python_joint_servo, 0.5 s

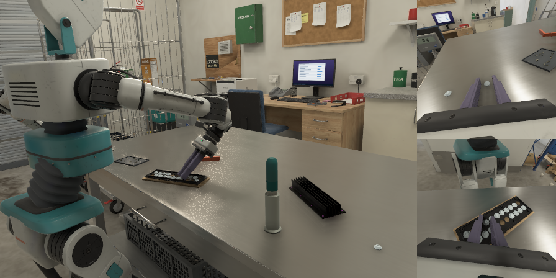R joints 71 35 -93 66 -60 94 -122, 390 -172 31, -61 36 -70, 50 86 0, 22. L joints 25 79 -69 72 21 38 -131, 502 487 18, 79 -45 -42, -49 -87 0, 34. Torso joints 338. Base. Camera -490 -983 472, 77 59 -25, 59 -80 -6
right.servo_j([1.232, 0.607, -1.616, 1.150, -1.046, 1.646, -2.128])
right.gripper.move(0.022)
left.servo_j([0.437, 1.380, -1.200, 1.258, 0.359, 0.658, -2.280])
left.gripper.move(0.034)
torso.move(0.338)
base.move(0.000, 0.000, 0.000)

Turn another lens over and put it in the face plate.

right.servo_j([1.232, 0.605, -1.616, 1.148, -1.046, 1.647, -2.129])
left.servo_j([0.434, 1.364, -1.200, 1.237, 0.355, 0.665, -2.283])
